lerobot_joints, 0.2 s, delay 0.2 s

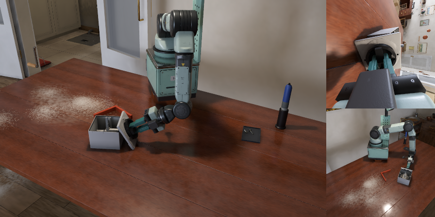R joints -84 68 -2 100 -73 64 77, 250 360 71, 84 -28 -46, 44 -14 89, 19. Camera 419 1519 820, -21 -85 -49, -97 24 1
{"j1.pos": -83.6, "j2.pos": 67.7, "j3.pos": -1.7, "j4.pos": 100.4, "j5.pos": -72.6, "j6.pos": 63.6, "j7.pos": 76.6, "grip.pos": 21}

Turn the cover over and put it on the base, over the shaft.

{"j1.pos": -83.2, "j2.pos": 66.0, "j3.pos": -1.7, "j4.pos": 101.5, "j5.pos": -72.4, "j6.pos": 63.0, "j7.pos": 77.3, "grip.pos": 0}
